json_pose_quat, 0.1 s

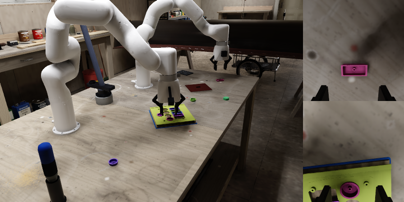R 470 -68 79, 1 1 -100, -82 -57 -1, 55. L 478 666 100, 0 0 -100, 77 64 0, 61. Camera 950 -951 555, -50 77 -39, 85 53 -4
{"right": {"position": [0.470, -0.068, 0.079], "rotation": [0.005, -0.885, 0.466, -0.002], "gripper": 0.055}, "left": {"position": [0.478, 0.666, 0.100], "rotation": [0.001, 0.422, 0.907, 0.001], "gripper": 0.061}}

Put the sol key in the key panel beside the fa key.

{"right": {"position": [0.464, -0.116, 0.084], "rotation": [0.004, -0.866, 0.500, 0.001], "gripper": 0.051}, "left": {"position": [0.478, 0.666, 0.101]}}
